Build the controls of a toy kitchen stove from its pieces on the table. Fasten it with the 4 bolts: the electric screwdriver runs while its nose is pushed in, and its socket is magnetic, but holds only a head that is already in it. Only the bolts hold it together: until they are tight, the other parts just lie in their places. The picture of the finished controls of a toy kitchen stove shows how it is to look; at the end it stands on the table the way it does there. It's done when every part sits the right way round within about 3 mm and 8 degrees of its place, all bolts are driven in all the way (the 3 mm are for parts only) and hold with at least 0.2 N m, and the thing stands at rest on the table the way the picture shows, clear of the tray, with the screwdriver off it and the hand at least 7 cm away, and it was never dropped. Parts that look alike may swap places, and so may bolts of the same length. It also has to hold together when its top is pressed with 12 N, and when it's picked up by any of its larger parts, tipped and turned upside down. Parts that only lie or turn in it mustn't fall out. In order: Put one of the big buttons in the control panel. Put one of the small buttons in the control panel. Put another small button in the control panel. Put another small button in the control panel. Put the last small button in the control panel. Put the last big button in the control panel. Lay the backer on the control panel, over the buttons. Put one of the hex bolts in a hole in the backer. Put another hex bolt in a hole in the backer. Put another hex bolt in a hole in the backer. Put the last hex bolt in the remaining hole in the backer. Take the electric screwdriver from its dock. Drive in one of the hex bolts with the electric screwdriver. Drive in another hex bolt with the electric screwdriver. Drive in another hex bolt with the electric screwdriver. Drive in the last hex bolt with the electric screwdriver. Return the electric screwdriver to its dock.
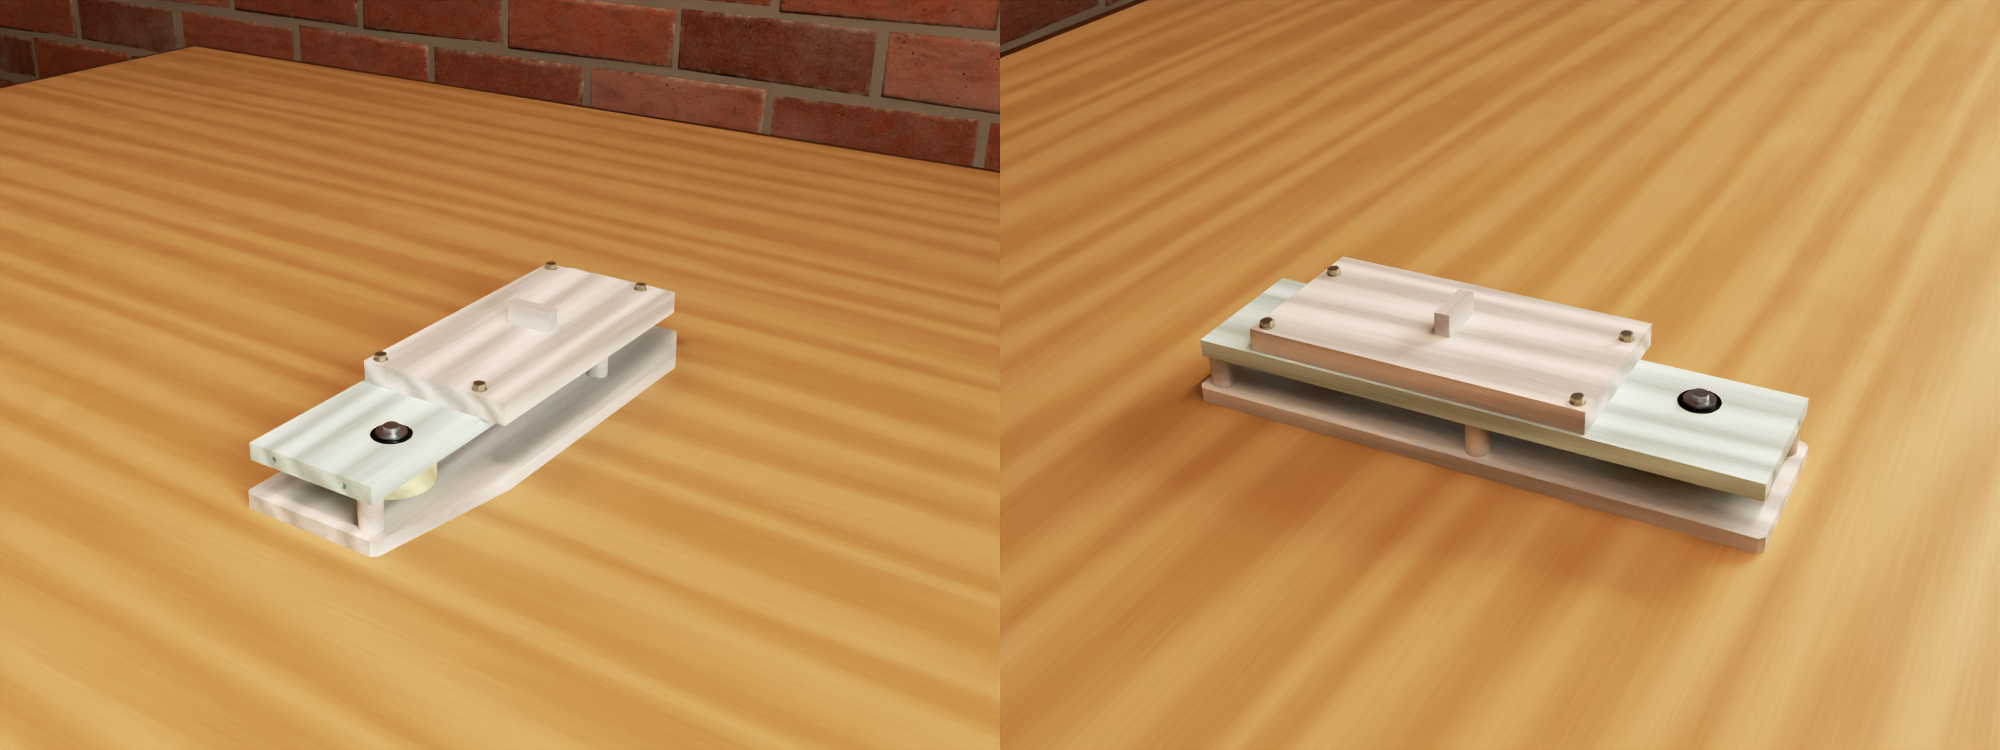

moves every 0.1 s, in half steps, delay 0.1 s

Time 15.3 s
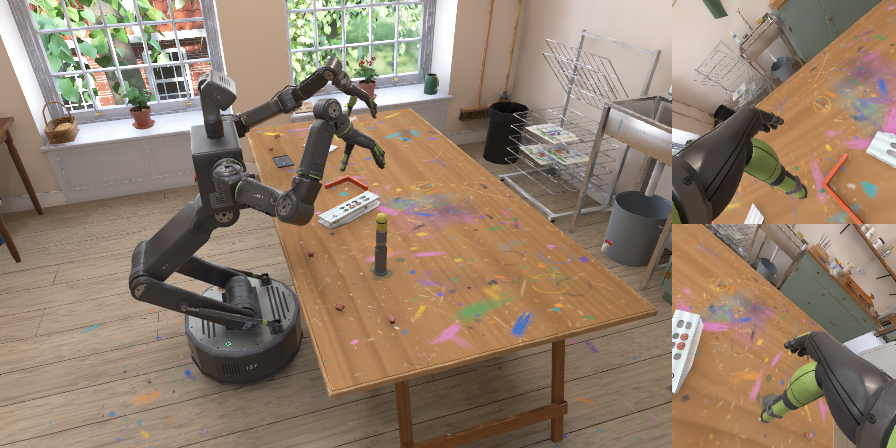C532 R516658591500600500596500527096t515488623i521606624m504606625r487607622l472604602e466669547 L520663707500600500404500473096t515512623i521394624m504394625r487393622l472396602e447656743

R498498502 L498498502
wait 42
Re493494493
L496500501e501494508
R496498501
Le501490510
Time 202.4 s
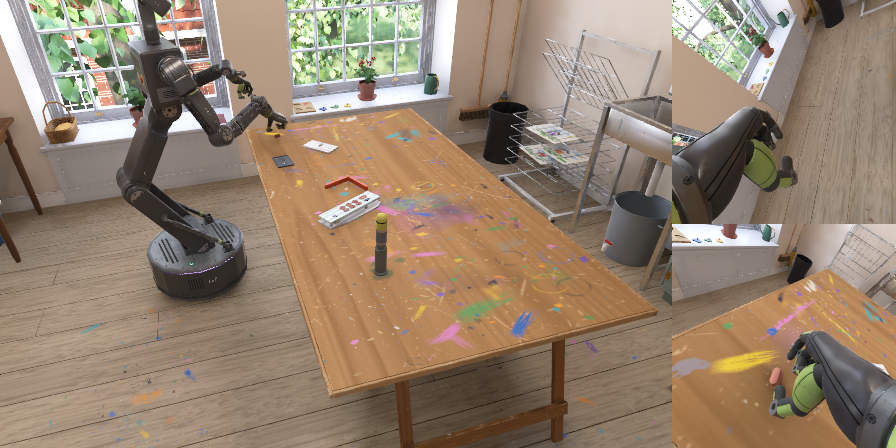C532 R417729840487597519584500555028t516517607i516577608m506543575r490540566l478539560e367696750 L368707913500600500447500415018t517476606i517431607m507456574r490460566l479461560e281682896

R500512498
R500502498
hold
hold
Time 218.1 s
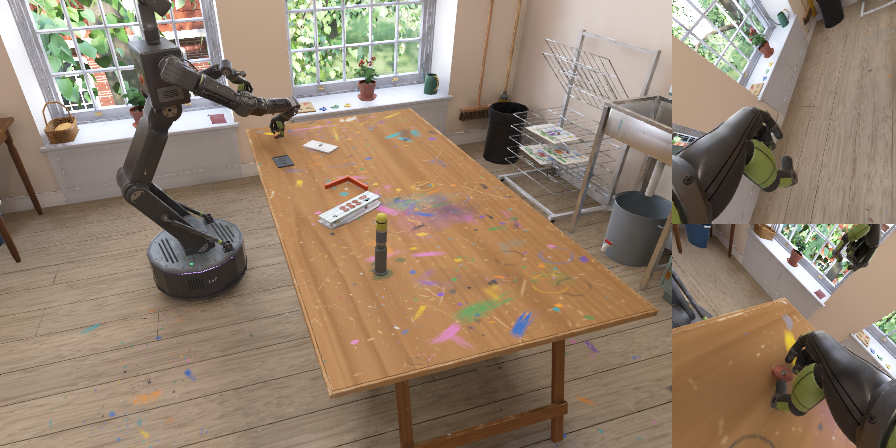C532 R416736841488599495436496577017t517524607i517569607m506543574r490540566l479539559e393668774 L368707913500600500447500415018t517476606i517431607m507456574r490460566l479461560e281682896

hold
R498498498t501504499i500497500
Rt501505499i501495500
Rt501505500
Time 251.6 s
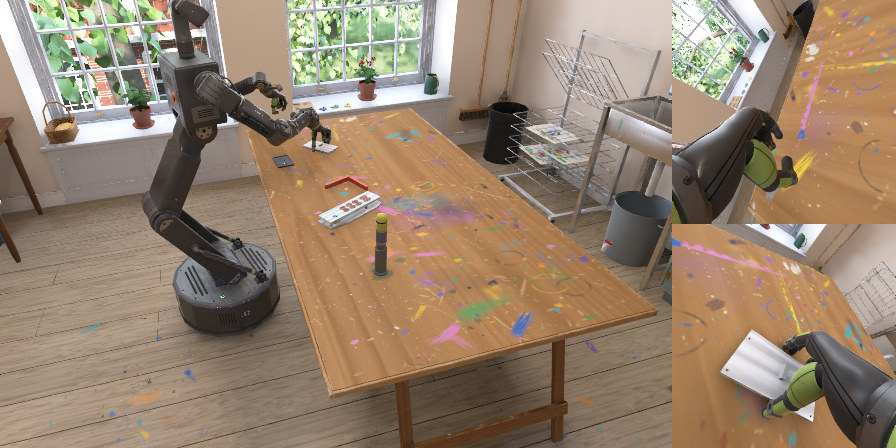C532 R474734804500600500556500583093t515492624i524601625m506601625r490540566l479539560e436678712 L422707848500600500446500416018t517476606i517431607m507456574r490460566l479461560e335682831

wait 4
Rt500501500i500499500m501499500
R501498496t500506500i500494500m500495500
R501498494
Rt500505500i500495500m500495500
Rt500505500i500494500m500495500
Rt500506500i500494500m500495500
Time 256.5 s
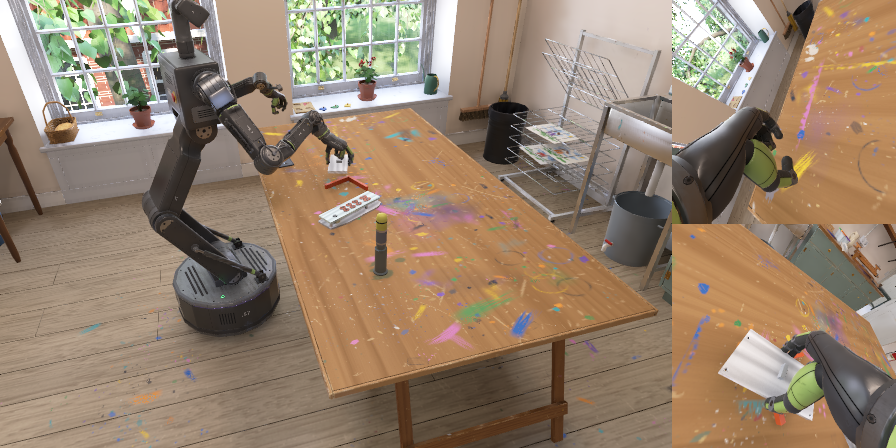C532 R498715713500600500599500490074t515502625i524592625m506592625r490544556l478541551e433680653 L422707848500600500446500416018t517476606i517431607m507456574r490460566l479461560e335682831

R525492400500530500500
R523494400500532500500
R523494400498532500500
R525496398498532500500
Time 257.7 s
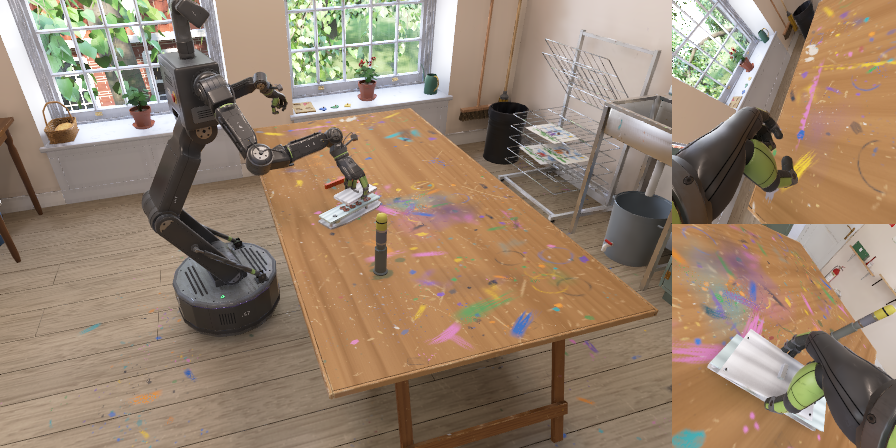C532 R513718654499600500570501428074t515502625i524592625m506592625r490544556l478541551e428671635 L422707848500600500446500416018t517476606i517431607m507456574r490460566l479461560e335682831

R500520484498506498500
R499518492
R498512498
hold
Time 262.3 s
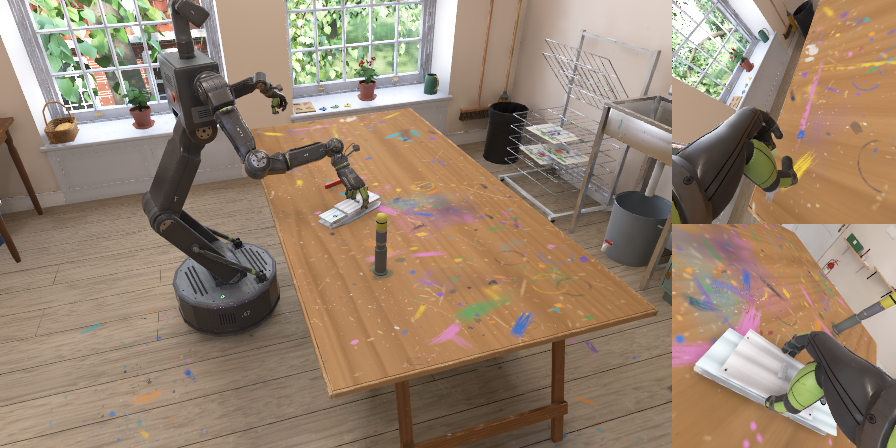C532 R513726652500600500567500426071t515504624i524590625m507591625r490544555l479541551e425679641 L422707848500600500446500416018t517476606i517431607m507456574r490460566l479461560e335682831

Rt500489499i500510500m500511500r500498504l500499503
Rt500492500i500506500m500507500r500497506l500498505
Rt500496500i500502500m500502500r500498507l500498506
Ri500498500m500498500r500499506l500499505
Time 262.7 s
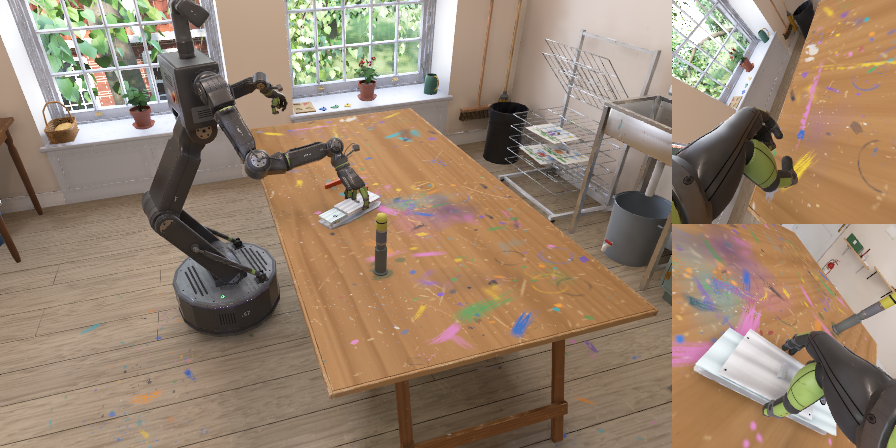C532 R513726652500600500567500426090t515494624i524599625m507600625r490541560l479540555e425679641 L422707848500600500446500416018t517476606i517431607m507456574r490460566l479461560e335682831

Rt500502500
Rr500499503l500500502
hold
Rr500500501
hold
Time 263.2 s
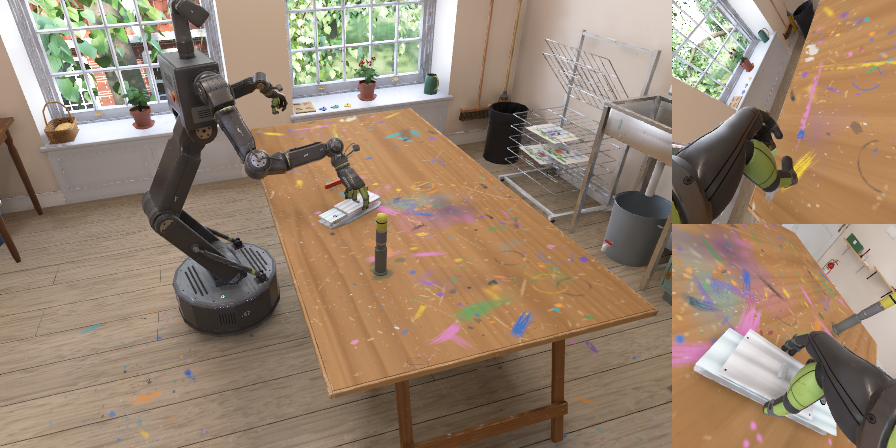C532 R513726652500600500567500426086t515496624i524597625m507598625r490540566l479539559e425679641 L422707848500600500446500416018t517476606i517431607m507456574r490460566l479461560e335682831

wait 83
R498496502
R498490502
R498484500
R498476500
R498472502
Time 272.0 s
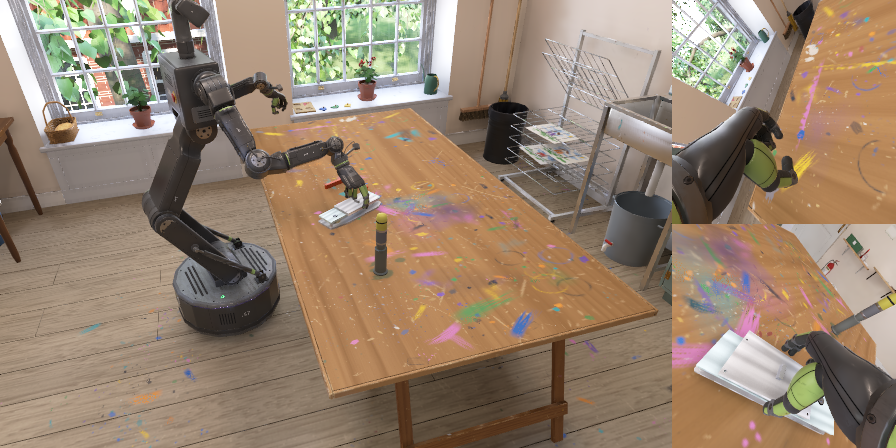C532 R513724652500600500567500426086t515496624i524597625m507598625r490540566l479539559e425678640 L422707848500600500446500416018t517476606i517431607m507456574r490460566l479461560e335682831

R498468502
R498468500
R498468500
R498474500
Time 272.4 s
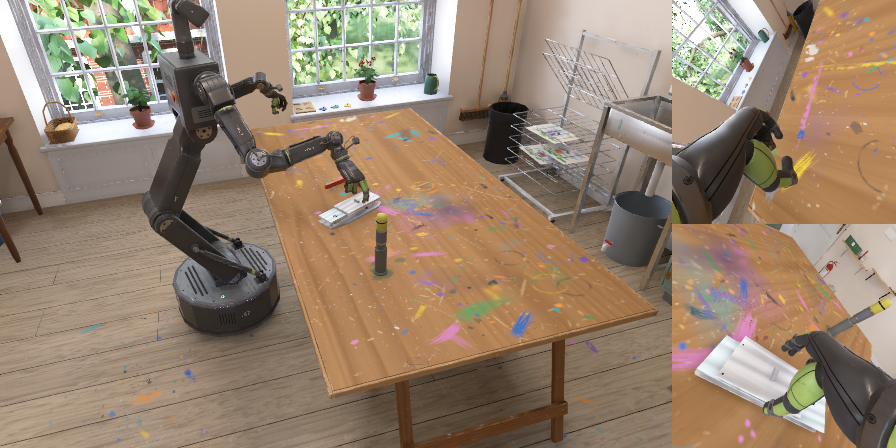C532 R513718652500600500567500426086t515496624i524597625m507598625r490540566l479539559e426677639 L422707848500600500446500416018t517476606i517431607m507456574r490460566l479461560e335682831

R498484500
hold
hold
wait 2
B500499499
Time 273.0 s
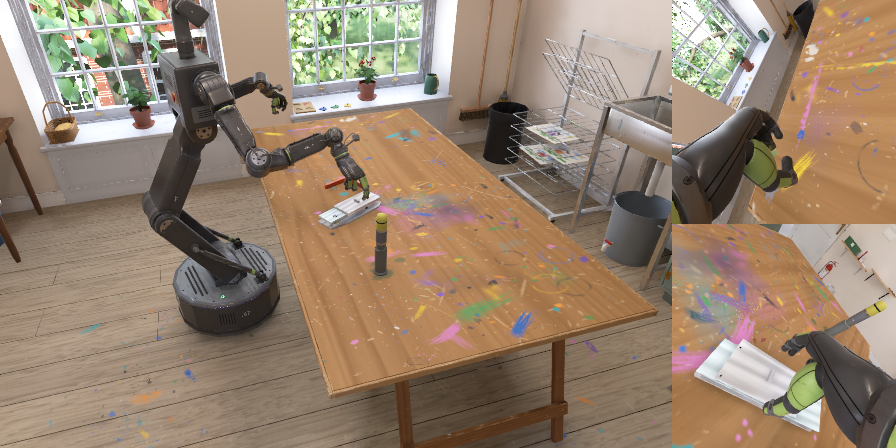C532 R513716652500600500567500426086t515496624i524597625m507598625r490540566l479539559e426676639 L422707848500600500446500416018t517476606i517431607m507456574r490460566l479461560e335682831

B498493497
B494484492
B489474486
B486464481
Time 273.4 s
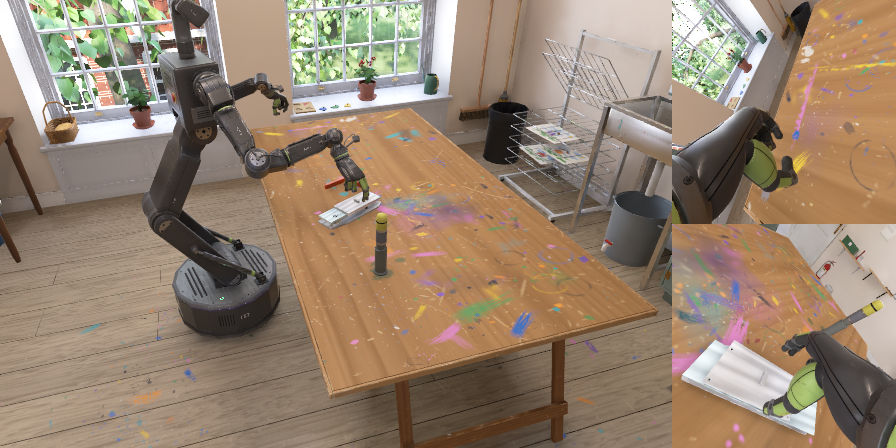C532 R513715646500600499566499425086t515496624i524597625m507598625r490540566l479539559e426676635 L425708843500600500445500416018t517476606i517431607m507456574r490460566l479461560e337682828

B483456478
B480449475
B478445472
B477442470
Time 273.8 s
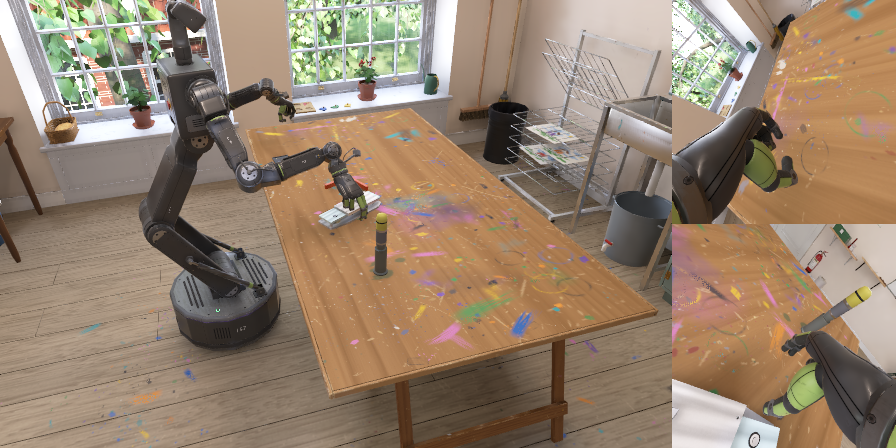C532 R510716612500600499560500420086t515496624i524597625m507598625r490540566l479539559e423676611 L436707816500600500439500420018t517476606i517431607m507456574r490460566l479461560e346682810

B476441469
B476441470
B478444471
B480449473
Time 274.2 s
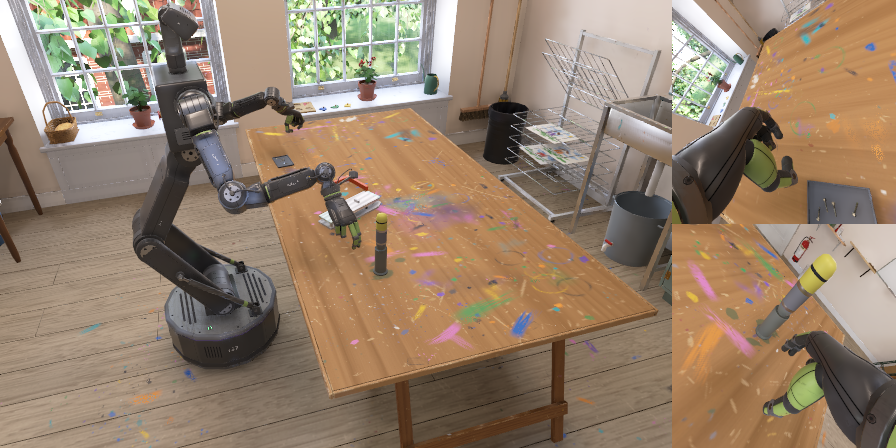C532 R503716571500600500553500415086t515496624i524597625m507598625r490540566l479539559e415676578 L447707780500600501432500426018t517476606i517431607m507456574r490460566l479461560e357682783

B482454476
B485461480
B488470485
B492480490
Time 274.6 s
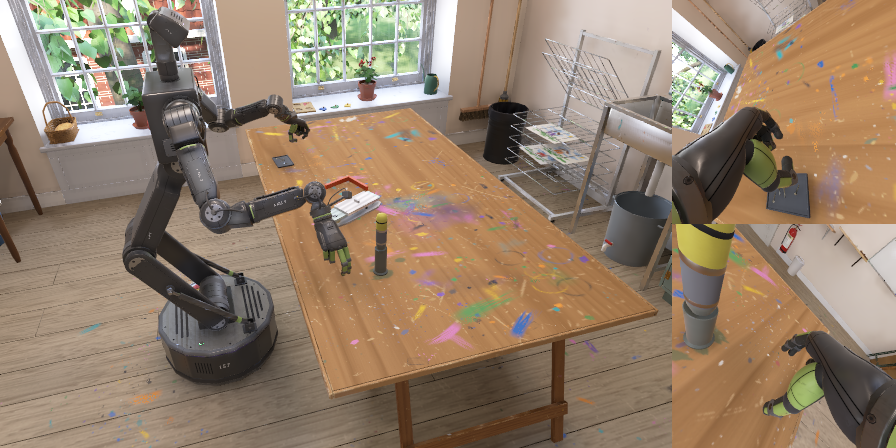C532 R495716541500600500547500412086t515496624i524597625m507598625r490540566l479539559e408676552 L454707753500600501428501431018t517476606i517431607m507456574r490460566l479461560e365682761

B497491495
hold
hold
hold
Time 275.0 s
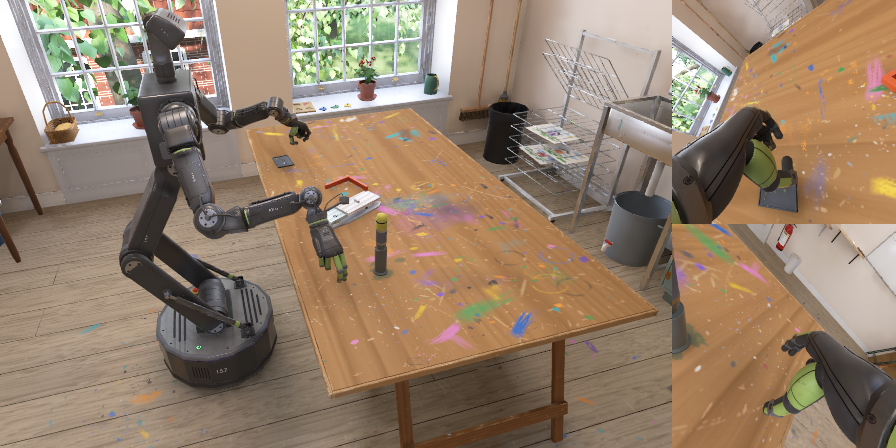C532 R493716536500600500546500411086t515496624i524597625m507598625r490540566l479539559e405676545 L455707749500600500427500432018t517476606i517431607m507456574r490460566l479461560e366682755

hold
hold
hold
hold
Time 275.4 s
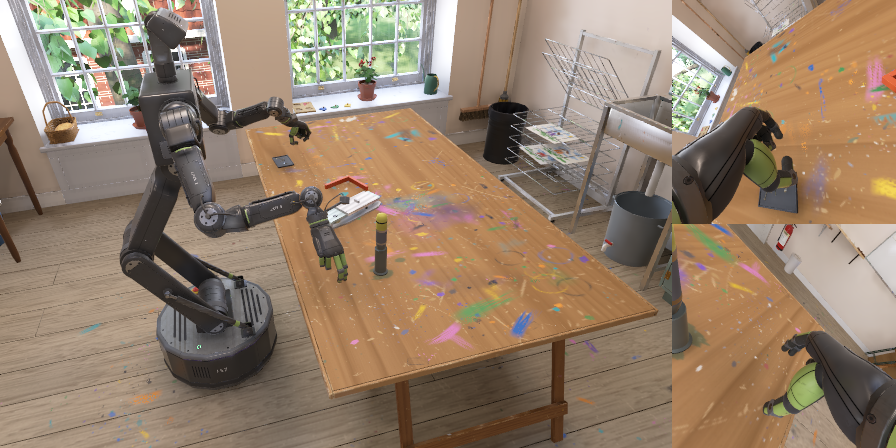C532 R493716535500600500546500411086t515496624i524597625m507598625r490540566l479539559e405676545 L455707748500600500427501432018t517476606i517431607m507456574r490460566l479461560e366682755

hold
hold
hold
hold
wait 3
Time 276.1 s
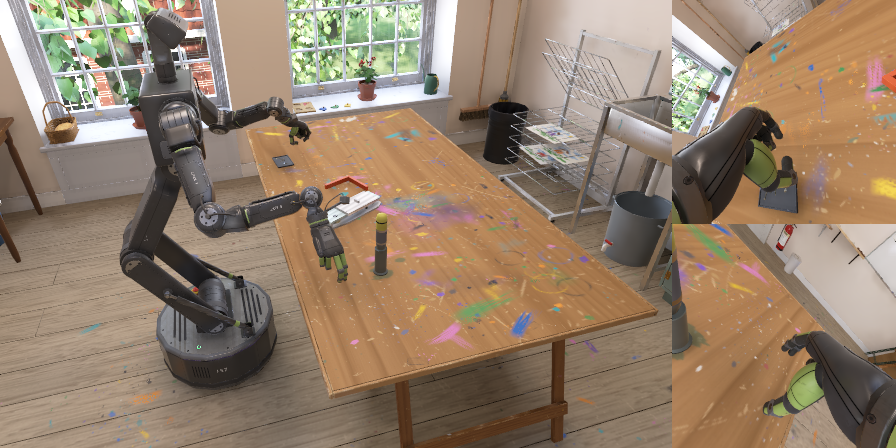C532 R493716535500600500546500411086t515496624i524597625m507598625r490540566l479539559e406676545 L455707749500600500427500432018t517476606i517431607m507456574r490460566l479461560e366682755

R499498504 L496500501
R502498518 L485508508498496498500
R507500537 L472520516495492495500
R512502560 L454534524493490493500
R518502575500498502500 L443544531493490493500t501495500i501505500
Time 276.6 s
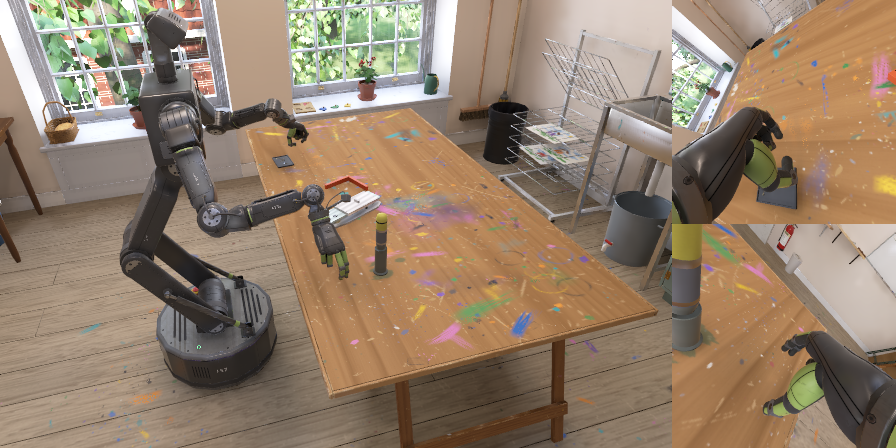C532 R494716541500600500546500411086t515496624i524597625m507598625r490540566l479539559e407677547 L451710751502600498429500429018t517476606i517431607m507456574r490460566l479461560e363682755

R521502585499492508500 L437554536493488493500
R523502590498486514500 L437560536493488493500i500505500
R524502594496482516500 L446562529495488493500t500498500i500505500
R524502594496478518500 L457560523495490493500
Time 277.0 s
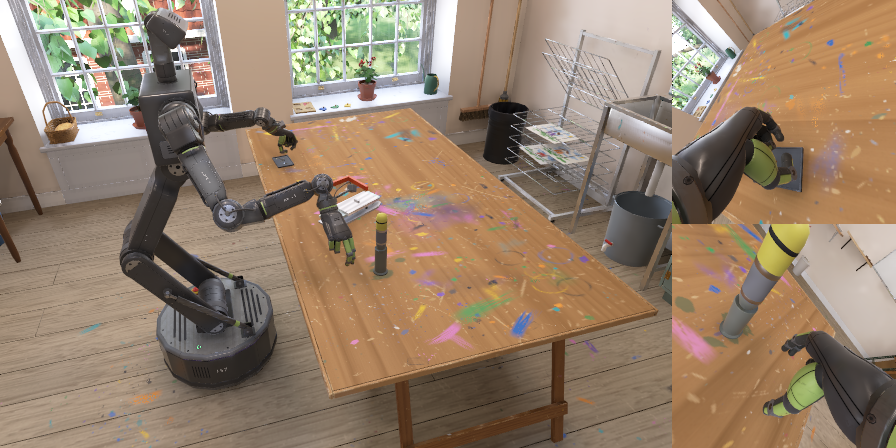C532 R499717559493600498552502415086t515496624i524597625m507598625r490540566l479539559e415680557 L439722758508599493435500424010t518471606i518436607m507456574r490460566l479461560e345683757

R524502594496478518500 L472552514497494496500t500498500
R524502596493476519500 L485540508t500497500
R524502596493476519500 L492530501500498498500t500497500
R526502596491474519500 L496520499t500499499i500503499
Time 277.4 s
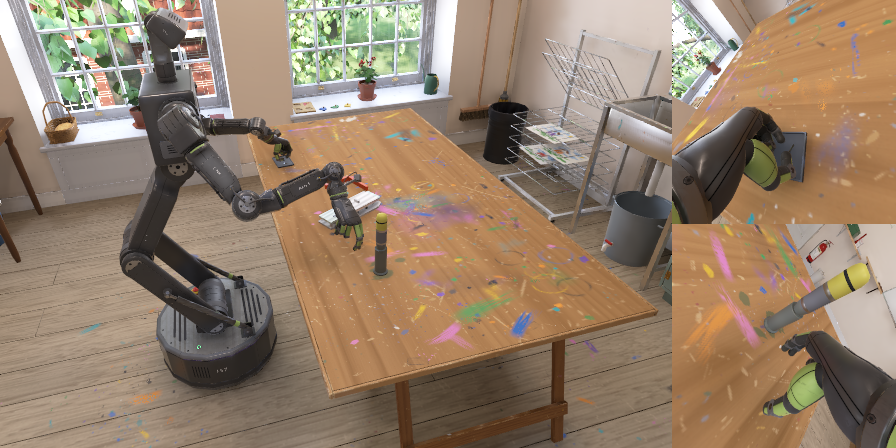C532 R504718580480597491565507425086t515496624i524597625m507598625r490540566l479539559e426680570 L434733760511599492438500421006t518468607i518439608m507456574r490460566l479461560e337683755

R524504596491474521500 L498510500500500500500t500497498i501506498m500500497r500500498l500500498
R521504598489472521500 Lt500495497i501507497r500500497l500500497
R519504597489470519500 L498498498t500500501i500498501m499500501r500500501l500500501
R520504593487470519500 Ll500500502
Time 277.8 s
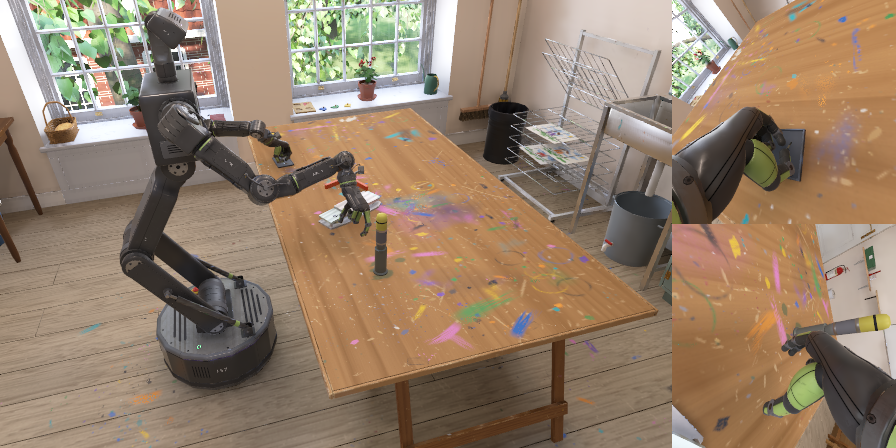C532 R509719600467592479578513438086t515496624i524597625m507598625r490540566l479539559e437675586 L434735760511599491439500421000t518464604i519445605m507456571r490460563l479461557e336684754

R518504581488474517500 Lm500500502
R513504566488476515500
R508506547491480511500
R506508531493486507500
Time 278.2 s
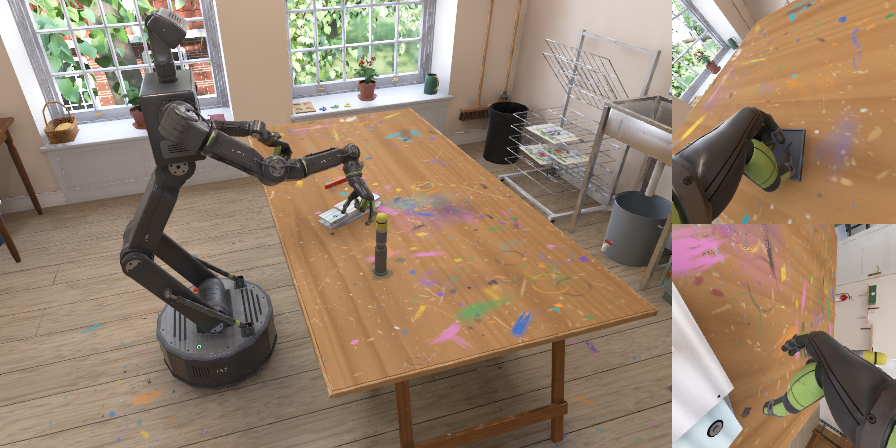C532 R512721617462585463586519453086t515496624i524597625m507598625r490540566l479539559e443668605 L434735760511599491439500421004t518467606i518440608m506456574r490460566l479461560e336684754

R502510518497492504500
R500508512500494502500
R499506504500498500500
hold
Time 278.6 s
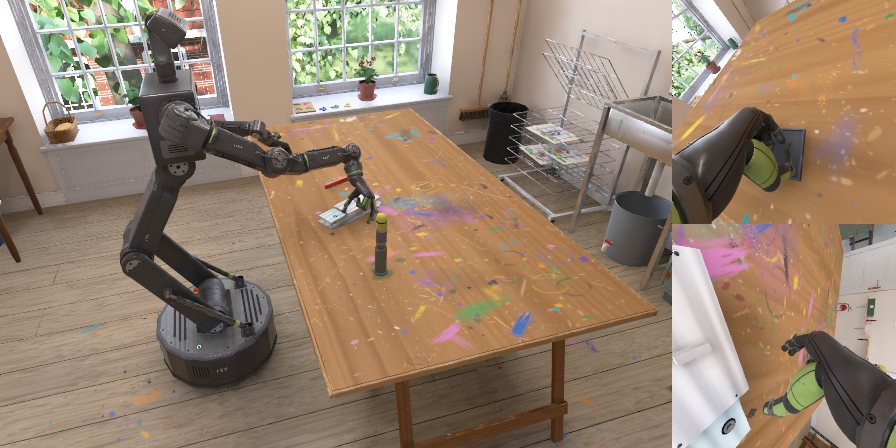C532 R513723621461583459588520457086t515496624i524597625m507598625r490540566l479539559e444664612 L434735760511599491439500421004t518467606i518440608m506456574r490460566l479461560e336684754

hold
hold
hold
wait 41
L498498498500494500500
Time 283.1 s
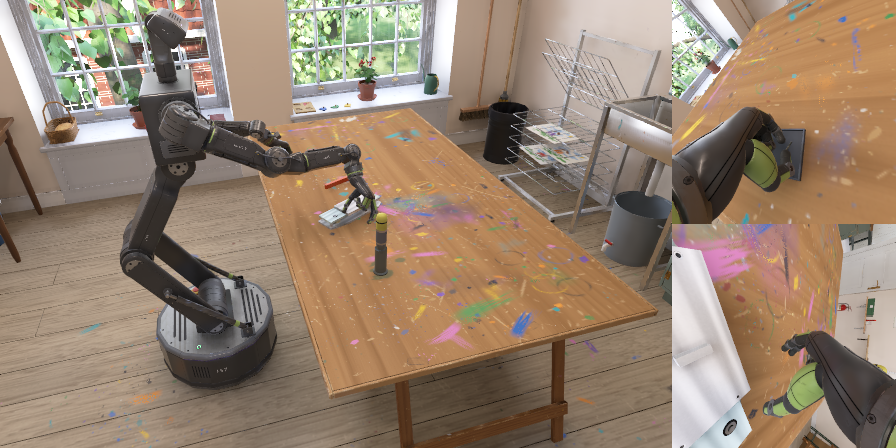C532 R513723621461583459588520457086t515496624i524597625m507598625r490540566l479539559e444664613 L434735760511599491439500421004t518467606i518440608m506456574r490460566l479461560e336684754

L498500500500484500500e509510491
L500502500500478500500
L500502500500476500500
L500502498500482500500
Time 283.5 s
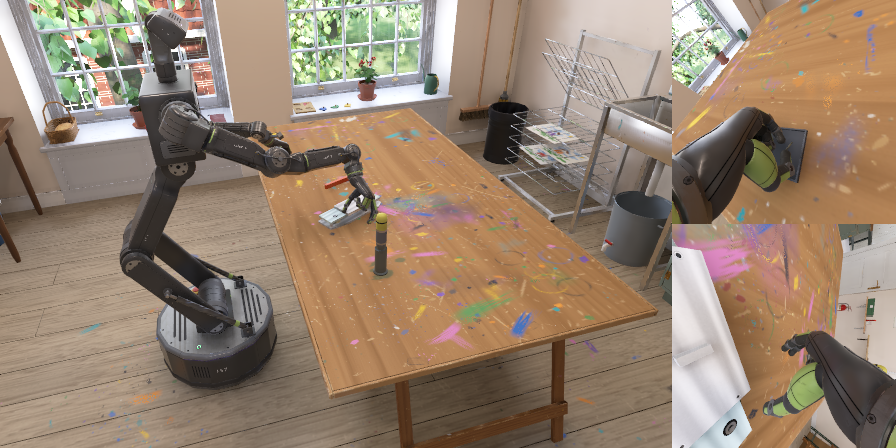C532 R513723621461583459588520457086t515496624i524597625m507598625r490540566l479539559e444664613 L434736761512599492449500414004t518467606i518440608m506456574r490460566l479461560e337686752

L498504498502492500500
L498506498
L498504500
L498502500
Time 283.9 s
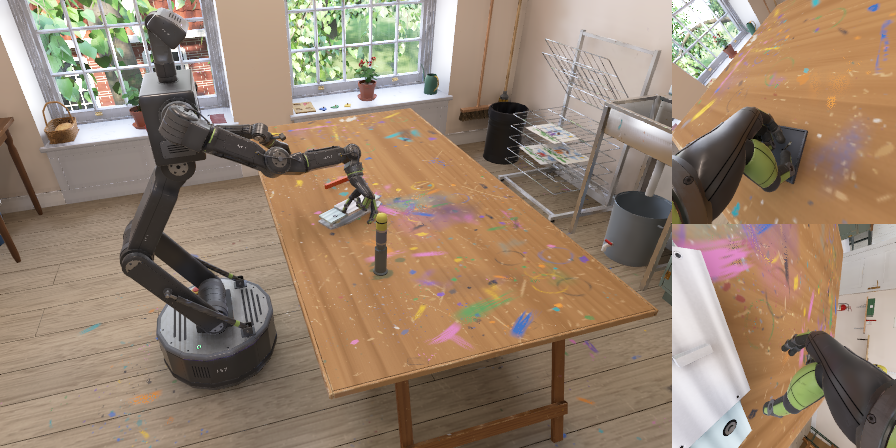C532 R513723621461583459588520457086t515496624i524597625m507598625r490540566l479539559e444664612 L434737761512599494454500411004t518467606i518440608m506456574r490460566l479461560e339688749

L498502498
L498504498
L498504498
L498498498
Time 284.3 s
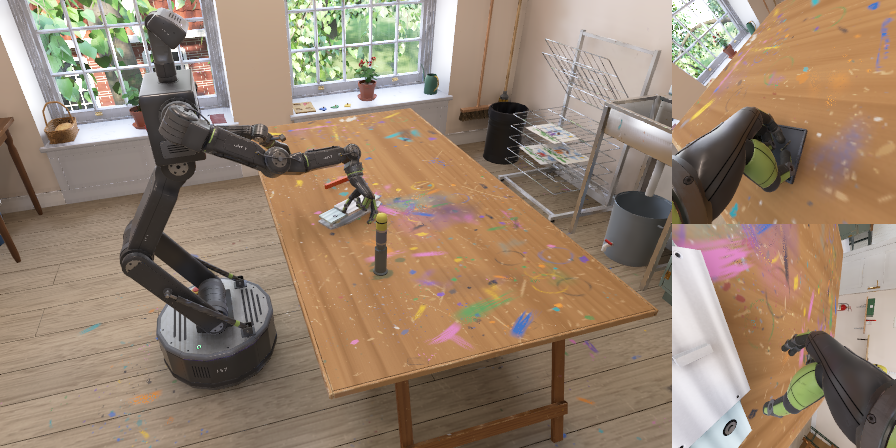C532 R513723620461583459588520457086t515496624i524597625m507598625r490540566l479539559e444664612 L434738761513599494454500411004t518466606i518440608m506456574r490460566l479461560e339689749

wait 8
L500498500
L500500500
Lt500499501i500501500
Lt500498499i500502499
L498502500t500496498i500504498m500500498r500500498l500500498
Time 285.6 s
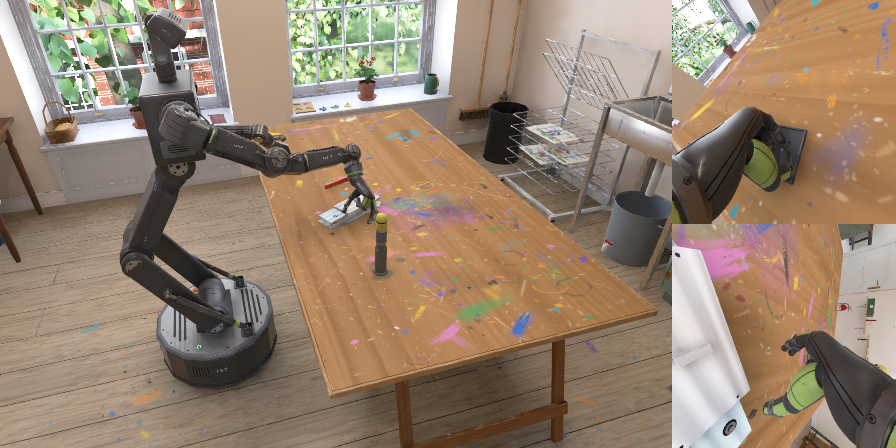C532 R513723621461583459588520457086t515496624i524597625m507598625r490540566l479539559e445664613 L434738761512599494454500411003t518466606i519440608m506456574r490460566l479461560e339689749

Lt501494497i501505497m500500497r500500497l500500497
L498494498m500500497l501500497
L498494498i500502499m500500497r500500497l501500497
L498504498t499504503i499498503m500500503r500500503l500500503
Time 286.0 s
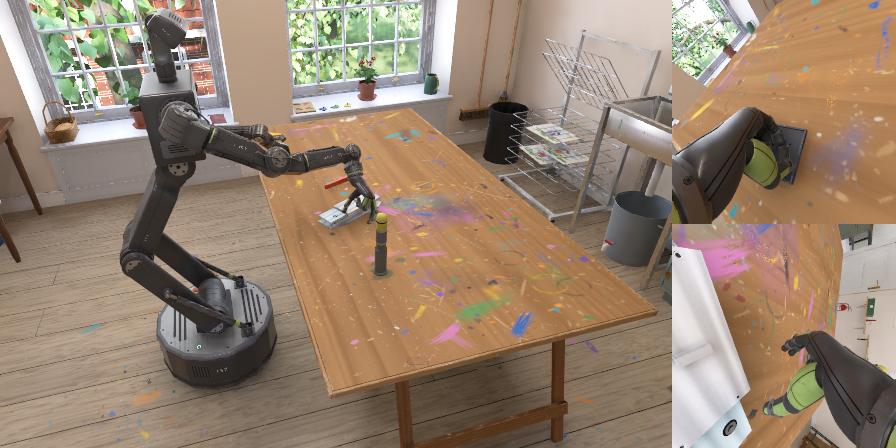C532 R513723621461583459588520457086t515496624i524597625m507598625r490540566l479539559e444664613 L434738761512599494454500411000t518460603i519445605m507456571r490460563l479461557e339689749

L498508498t499504502i499498502r500500503l499500503
L498504498t500500501i500501501m500500502r500500501l500500501
Lt500497499i500503499m500500497r500500497l500500497
L498504498
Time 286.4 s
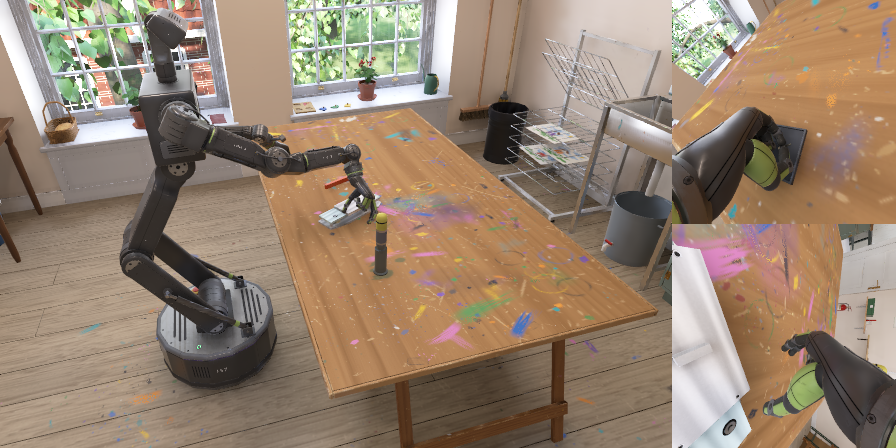C532 R513723620461583459588520457086t515496624i524597625m507598625r490540566l479539559e445664613 L434739761513599494454501411000t518462604i519445606m507457573r490460565l479461558e339689749

L498502498t500497499i500503499m500500497r500500497l501500497
Lt500499501i500501501m500500497r500500497l500499498
Lm500500497l500499498
Lt500498500i500502500m500500497r500499498l500499498
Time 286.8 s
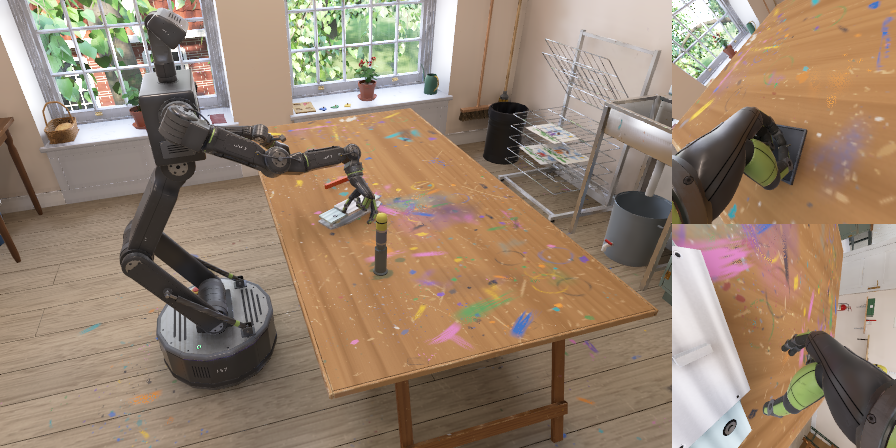C532 R513723621461583459588520457086t515496624i524597625m507598625r490540566l479539559e445664613 L434739761513599494454500411000t518460604i519447606m507457568r490460561l479460555e339689749

Li500501500m500499498l500499499
L498502498
hold
Lm500500501
Ll500501501
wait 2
Le503558400
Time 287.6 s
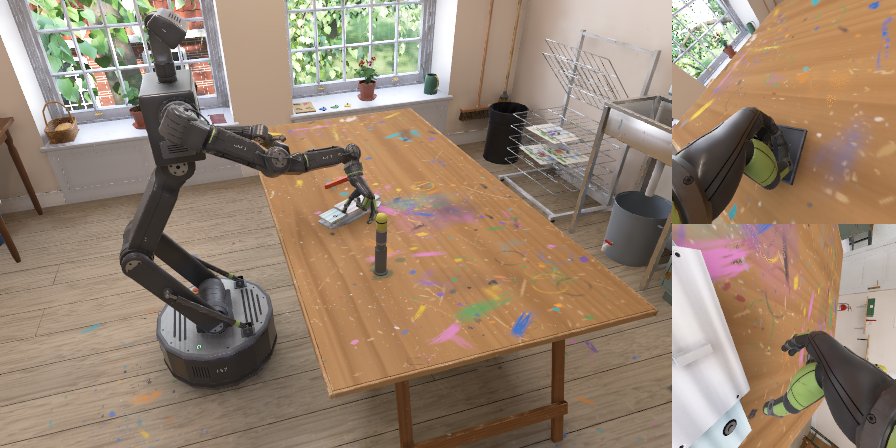C532 R513723621461583459588520457086t515496624i524597625m507598625r490540566l479539559e445664613 L434739761513599494454500411000t518460604i519447606m507456567r490459559l479460554e339689749

L498500498
Li500502500
Lt500499500
hold
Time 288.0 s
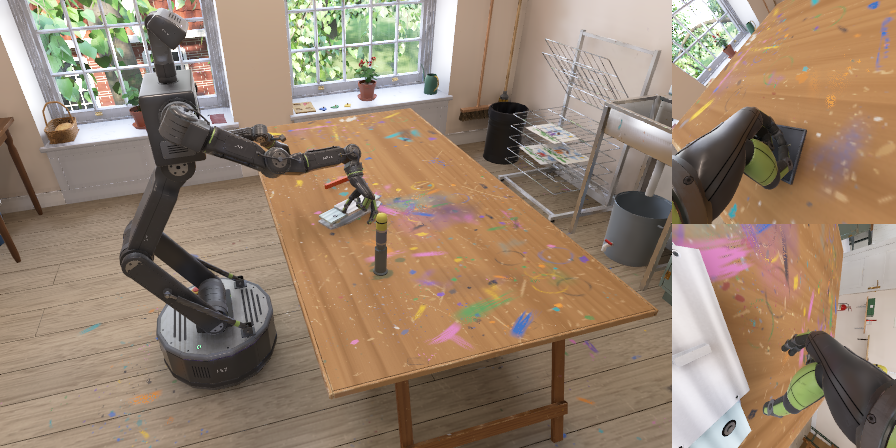C532 R513723620461583459588520457086t515496624i524597625m507598625r490540566l479539559e445664612 L434739761512599494454500411000t518460604i519447606m507456567r490459559l479460554e339696736

hold
hold
hold
hold
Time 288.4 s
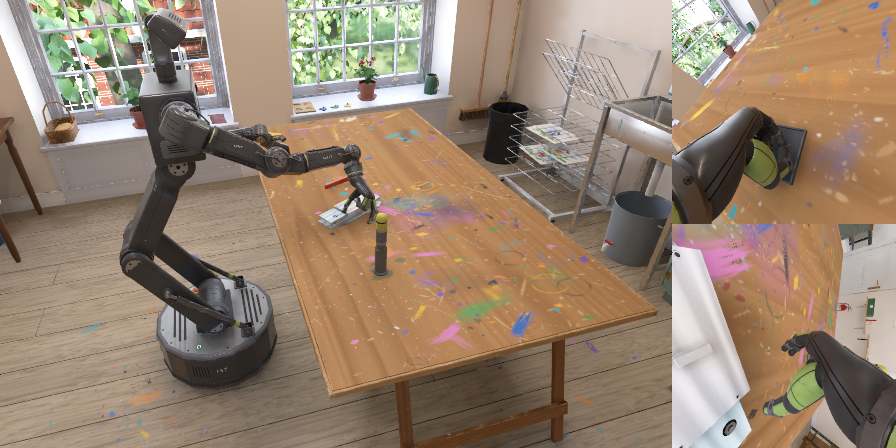C532 R513723620461583459588520457086t515496624i524597625m507598625r490540566l479539559e445664612 L434739761512599494454500411000t518460605i519447606m507456567r490459559l479460554e339696736

hold
Le503508478
hold
Lt500498499
hold
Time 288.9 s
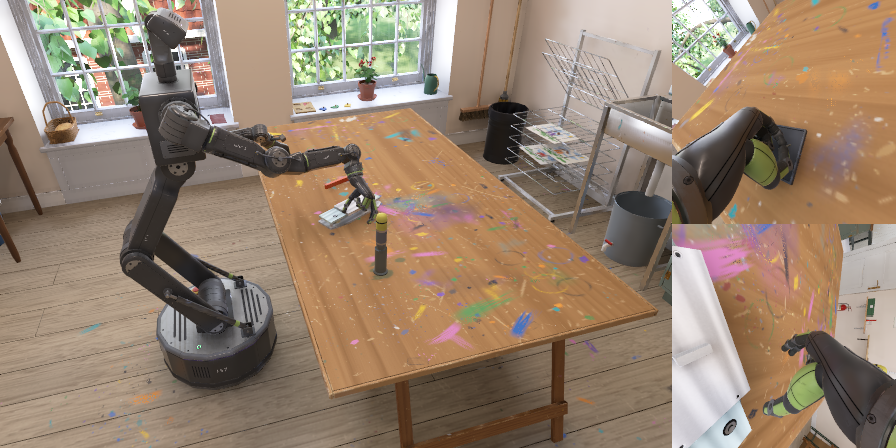C532 R513723621461583459588520457086t515496624i524597625m507598625r490540566l479539559e445664613 L434739761513599494454500411000t518460605i519447607m507456567r490459559l479460554e339697733

hold
Lt500498500
L499492496
L499484494500502500500m500500499l500499499
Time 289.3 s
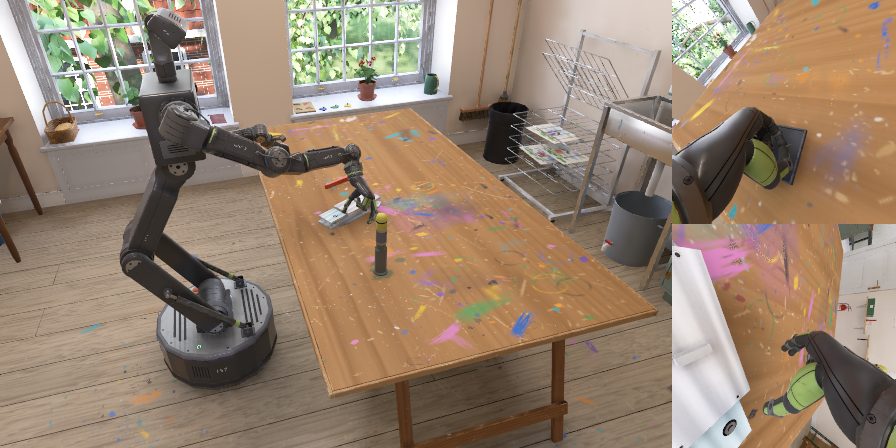C532 R513723621461583459588520457086t515496624i524597625m507598625r490540566l479539559e445664613 L434738761512599494454500411000t518460605i519447607m507456567r490459559l479460554e339697733

L504476488500512500500i500502499r499499499
L508472483500524500500
L516472472500536500500
L524472459500544498500
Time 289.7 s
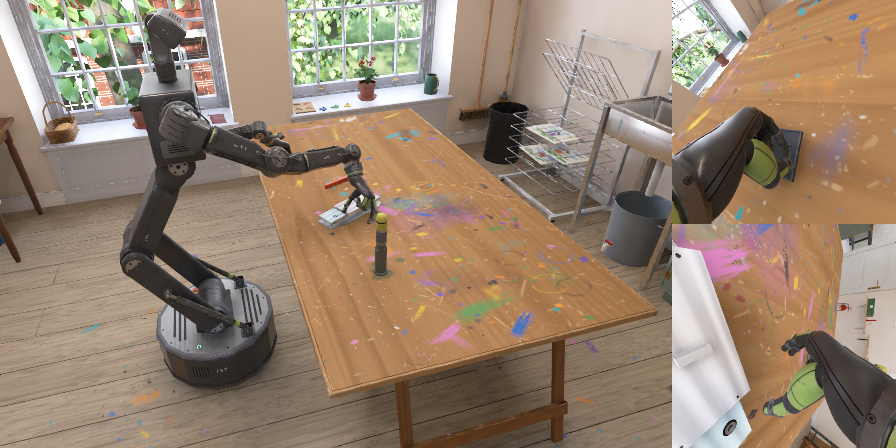C532 R513723621461583459588520457086t515496624i524597625m507598625r490540566l479539559e444664613 L435734758511599492443500418000t518460605i519447607m507456566r490458558l478459553e339696736

L531472446498552498500m500500501r500500501
L537470436498558500500l501501501
L538474428500560500500
L540476423500560500500
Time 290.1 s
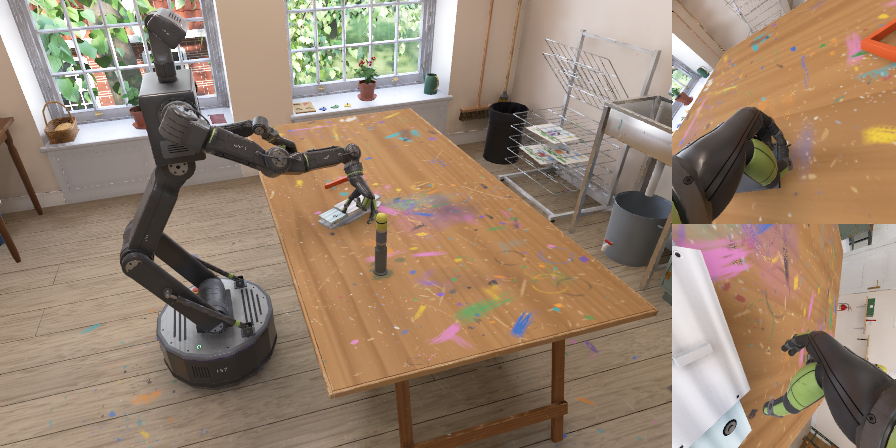C532 R513723621461583459588520457086t515496624i524597625m507598625r490540566l479539559e444664613 L442729746508599488416500446000t518460605i519447607m507456567r490458559l479460554e341692743

L543478419500560500500
L545478415502560500500t500499500m500500501r500501501
L544480413510560501500
L544482413520556501500
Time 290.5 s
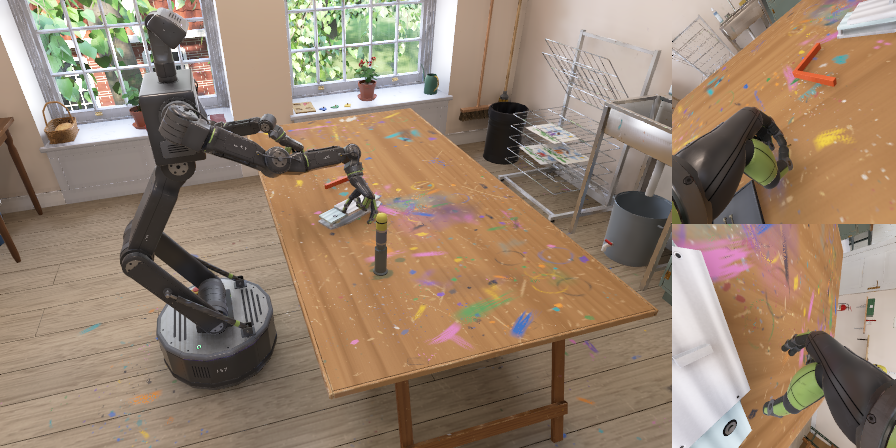C532 R513723621461583459588520457086t515496624i524597625m507598625r490540566l479539559e444664613 L451724728501599489401500488000t518460606i519447607m507456567r490459560l479460554e351689748

L541482415527554497500
L539484414529552496500
L537486416531550492500
L537486416532548488500
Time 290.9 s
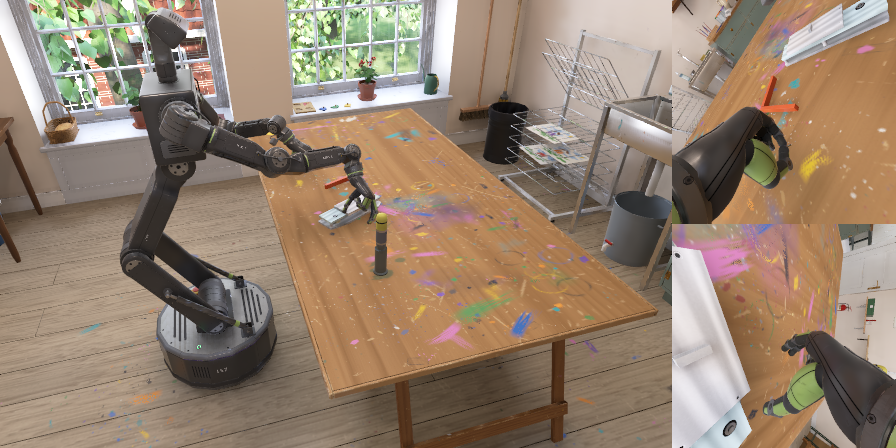C532 R514723621461583459588520457086t515496624i524597625m507598625r490540566l479539559e444664612 L461722711502600509404500528000t518460606i519447607m507456568r490459560l479460554e367688746

L537486418532548484500
L537488420533548482500l500500501
L534490424533546480500
L532490426529544476500
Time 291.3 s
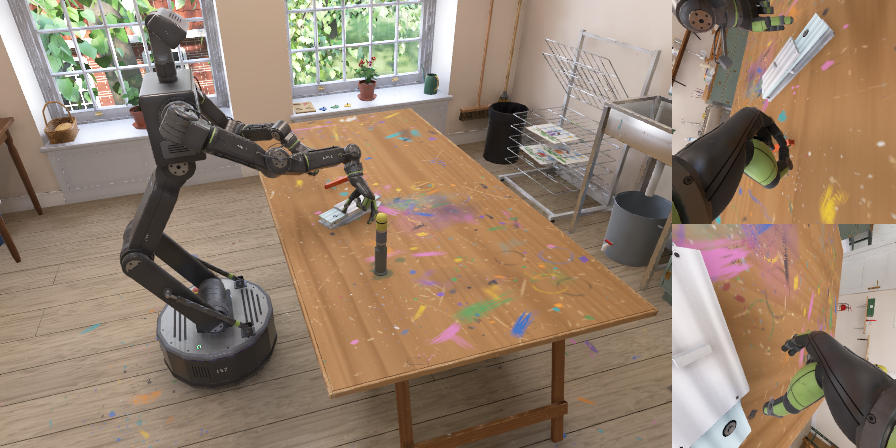C532 R514723620461583459588520457086t515496624i524597625m507598625r490540566l479539559e444664612 L469719694520593529420499560000t518460606i519447607m507456568r490459560l479460555e380687740

L530492427528544471500
L529494429526544469500
L529496429525544467500
L529496431521544464500
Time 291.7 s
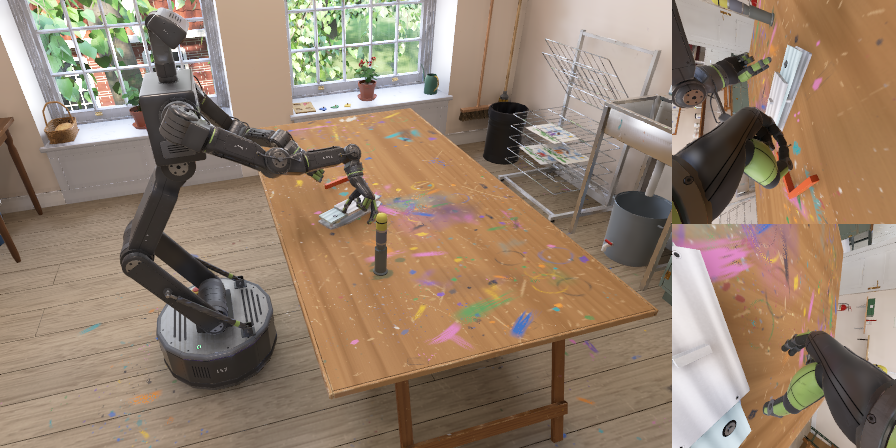C532 R513723620461583459588520457086t515496624i524597625m507598625r490540566l479539559e444664612 L478718679550579537443498582000t518460606i519447607m507456568r490459561l479460555e387686735

L527498433519544462500
L529500435515544462500
L528502437513542461500
L528502441509540461500
